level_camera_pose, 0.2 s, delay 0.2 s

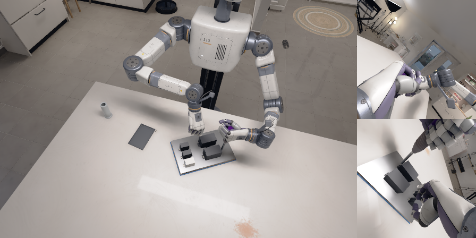R 96 894 539, -25 97 7, 41 17 -90, 4, tips 18 33 107, 18 61 108, 6 43 74, -10 40 66, -21 39 59. L 201 764 512, -69 -1 73, 72 15 68, 0, tips 36 -65 102, 20 -37 70, 6 -35 70, -9 -29 68, -21 -28 67. Base. Camera 1784, 2 83 56, 100 -2 0
R524724385475597507541517410004t500500500i500500500m500500500r500500500l500500500 L550691378431499573572515568000t500500500i500500500m500500500r500500500l500500500 B500500500

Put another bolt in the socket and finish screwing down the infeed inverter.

R524724386479597511539519410004r500500499 L550695378431500573572515568000t498496498i501493487m500492487r498487482l498488479
